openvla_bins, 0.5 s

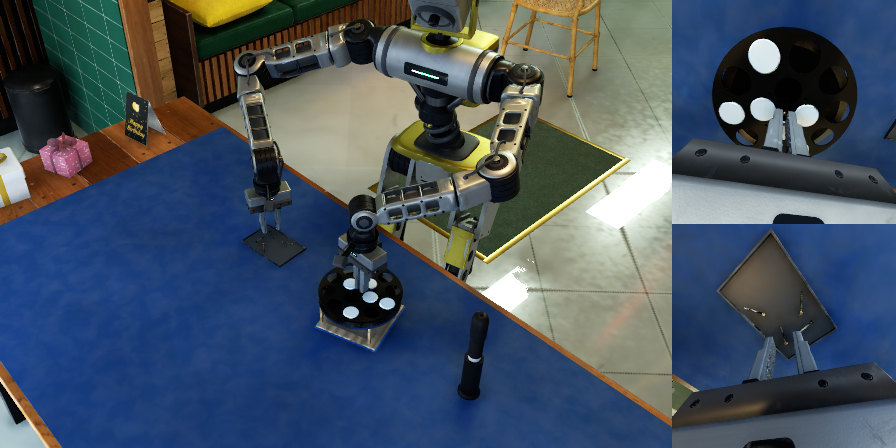R -172 6 1948, 1 77 64, -94 23 -26, 26. L 59 138 1684, 1 78 63, -65 -48 59, 6. Base. Camera 1280, -1 -77 -64

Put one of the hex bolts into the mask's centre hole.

128 128 128 128 128 128 60 127 127 128 128 128 128 0 128 128 128
